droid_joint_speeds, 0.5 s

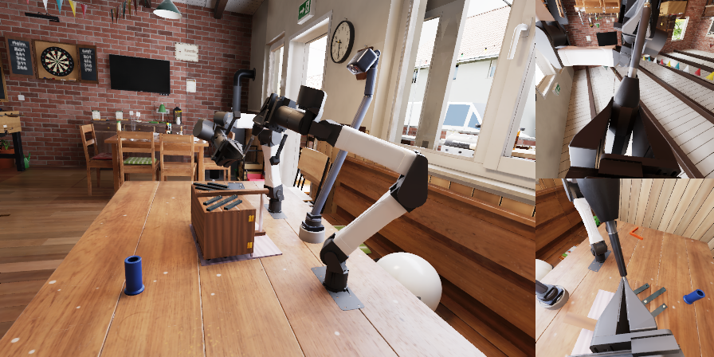R joints 28 11 77 70 28 97, 299 21 326, -26 86 -44, 88 40 26, 1. L joints 37 -38 112 4 59 -9, 254 51 440, 36 -92 17, 88 39 26, 34. Camera 474 923 483, -28 -93 -24, -96 27 7

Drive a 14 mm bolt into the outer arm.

[0.00, 0.00, 0.00, 0.00, 0.03, 0.00, 1.00, 0.00, -0.01, 0.00, -0.01, 0.00, 0.00, 0.70]
